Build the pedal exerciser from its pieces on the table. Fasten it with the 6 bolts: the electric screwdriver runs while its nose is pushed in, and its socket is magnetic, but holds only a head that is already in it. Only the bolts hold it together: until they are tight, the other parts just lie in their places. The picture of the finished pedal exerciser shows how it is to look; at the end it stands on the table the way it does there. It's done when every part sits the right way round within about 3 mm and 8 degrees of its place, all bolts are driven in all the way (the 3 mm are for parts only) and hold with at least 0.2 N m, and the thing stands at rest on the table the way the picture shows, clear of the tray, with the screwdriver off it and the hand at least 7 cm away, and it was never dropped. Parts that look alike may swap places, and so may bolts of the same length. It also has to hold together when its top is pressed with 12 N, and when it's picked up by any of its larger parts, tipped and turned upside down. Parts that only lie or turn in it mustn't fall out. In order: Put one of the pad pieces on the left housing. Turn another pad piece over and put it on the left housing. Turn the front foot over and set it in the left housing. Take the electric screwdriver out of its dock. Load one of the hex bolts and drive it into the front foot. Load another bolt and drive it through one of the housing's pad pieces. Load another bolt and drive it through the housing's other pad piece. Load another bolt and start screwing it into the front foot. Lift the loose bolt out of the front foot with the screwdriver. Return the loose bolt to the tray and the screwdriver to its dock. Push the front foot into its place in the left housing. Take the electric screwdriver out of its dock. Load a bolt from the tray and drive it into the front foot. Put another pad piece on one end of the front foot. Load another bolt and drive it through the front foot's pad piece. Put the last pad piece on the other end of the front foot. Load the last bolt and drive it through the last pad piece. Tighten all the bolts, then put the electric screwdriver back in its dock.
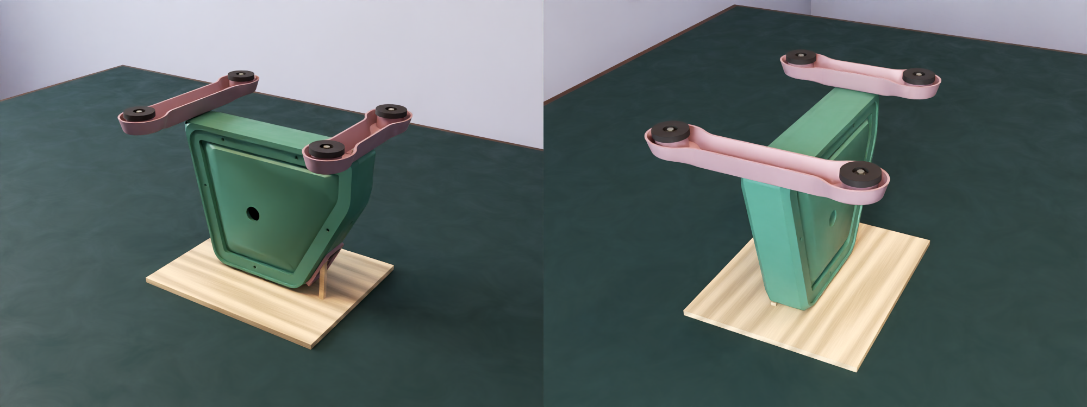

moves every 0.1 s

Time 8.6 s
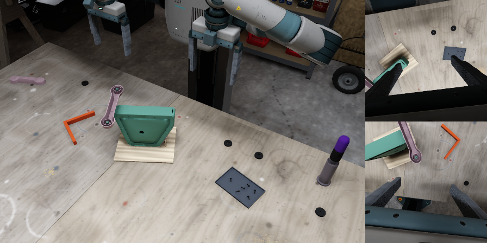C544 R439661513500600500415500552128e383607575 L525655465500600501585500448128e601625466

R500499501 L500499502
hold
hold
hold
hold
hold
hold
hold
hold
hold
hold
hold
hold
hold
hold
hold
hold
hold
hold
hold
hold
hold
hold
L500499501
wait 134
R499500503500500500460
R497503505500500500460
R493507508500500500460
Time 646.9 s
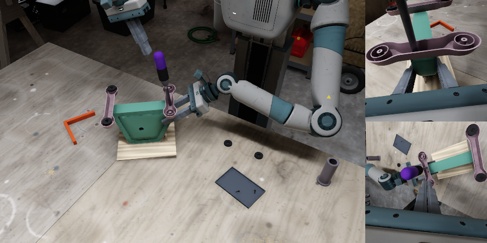C544 R474644483536592487415538537016e420616564 L484710476417555494493500600047e618690452

R489461506504510500540e501475499
R493468504508517501540 L502499501
R497476501511525501540 L503499501
R503485498514532502500 L503500501500500501500
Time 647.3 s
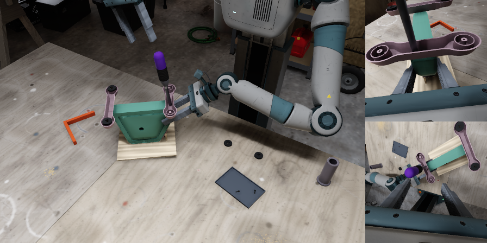C544 R471635484533594488424534555080e420608564 L484711476417555494492500600047e619690452

R508491496516539502500 L503500500500500501500
R510494495517543502500 L503500500500500501500
R511496494517546502500e509477482 L503500500
R511497493517547503500 L503501500500500501500
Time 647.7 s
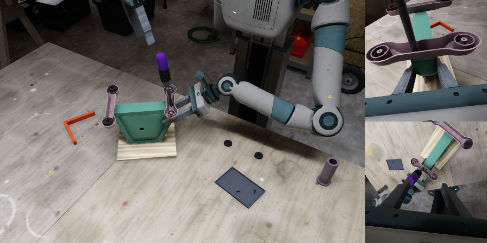C544 R473633482526596492457519588080e422602559 L485711476416554494492500600047e620691453

R512496493516547504500 L503501501
R512496494515547504500 L503502501500500501500
R512496494513547505500 L504502501
R512497495512548505500e512477484 L504502501500500501500
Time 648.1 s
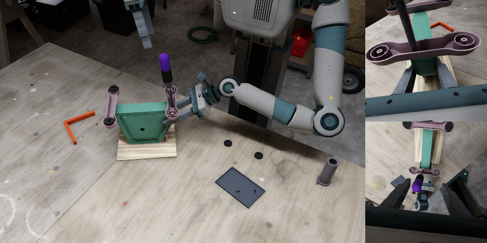C544 R476633480520598496500504600080e425595554 L485712476415552494493500600047e622692454

R511497495511548505500 L504502501
R511498495511548505500 L504501501
R511498495510549505500
R511499495509549504500 L503500500500500499500
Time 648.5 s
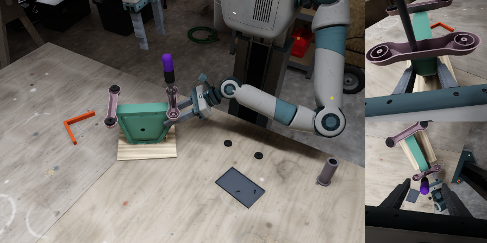C544 R479632478513599500550494587080e429588549 L486713476414551494493500600047e623693454

R510500496507549504500
R509501497506549503500e508485495 L502500500
R507502498505549502500 L502500500500499499500
R507502498505549501500
